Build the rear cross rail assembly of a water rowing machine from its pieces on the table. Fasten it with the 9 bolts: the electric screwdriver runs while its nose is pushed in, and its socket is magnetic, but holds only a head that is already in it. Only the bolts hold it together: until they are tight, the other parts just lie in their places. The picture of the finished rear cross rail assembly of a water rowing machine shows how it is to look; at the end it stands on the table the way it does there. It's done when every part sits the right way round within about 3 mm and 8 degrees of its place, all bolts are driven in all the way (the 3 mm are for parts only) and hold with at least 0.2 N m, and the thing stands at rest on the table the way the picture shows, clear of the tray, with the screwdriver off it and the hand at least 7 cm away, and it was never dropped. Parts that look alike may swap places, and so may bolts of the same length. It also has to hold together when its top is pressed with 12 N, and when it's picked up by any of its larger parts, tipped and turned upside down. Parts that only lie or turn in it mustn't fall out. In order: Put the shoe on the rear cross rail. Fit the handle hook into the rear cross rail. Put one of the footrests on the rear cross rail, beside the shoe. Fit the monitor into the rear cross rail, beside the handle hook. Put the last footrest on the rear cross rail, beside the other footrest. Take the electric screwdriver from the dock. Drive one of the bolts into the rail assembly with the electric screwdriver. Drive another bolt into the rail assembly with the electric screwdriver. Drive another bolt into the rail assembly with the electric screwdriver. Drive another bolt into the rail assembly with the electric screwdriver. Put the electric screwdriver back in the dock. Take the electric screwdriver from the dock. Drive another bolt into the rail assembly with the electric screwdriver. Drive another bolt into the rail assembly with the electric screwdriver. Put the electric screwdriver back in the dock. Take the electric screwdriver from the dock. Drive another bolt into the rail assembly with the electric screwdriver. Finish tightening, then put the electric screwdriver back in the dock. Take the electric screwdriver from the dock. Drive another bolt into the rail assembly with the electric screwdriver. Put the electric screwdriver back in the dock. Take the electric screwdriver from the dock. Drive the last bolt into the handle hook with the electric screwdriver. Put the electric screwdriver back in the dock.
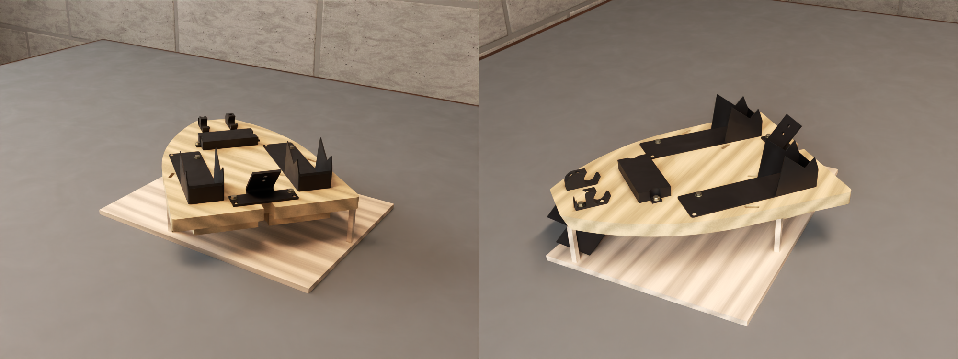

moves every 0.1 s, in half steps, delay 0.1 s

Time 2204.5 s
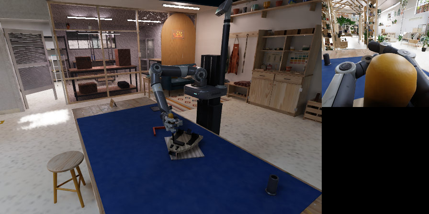C521 R520625496518483403402500482000t500500671i530494673m500516680r470495673e486556616

R500500497t500503499i500506503m500484495r500505503
Rt500501499i500505502m500485495r500505502
Rt500516490i500496498m500476490r500497498
Rt500518489r500494497
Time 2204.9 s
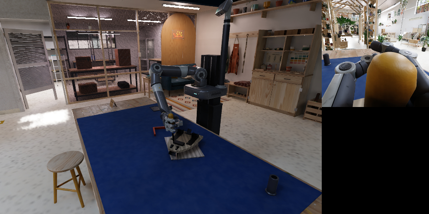C521 R520625495518483403402500482000t500499672i530499675m500514681r470499675e486556616

hold
Ri500497499r500497499
Rm500476490
Rt500516491
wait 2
Rm500475490
Rt500516490
Ri500499500r500499500
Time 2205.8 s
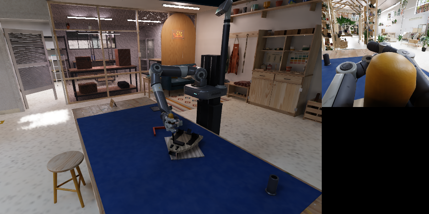C521 R520625495518483403402500482000t500502672i530492672m500516681r470493672e486556616

hold
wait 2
Rm500474489
hold
hold
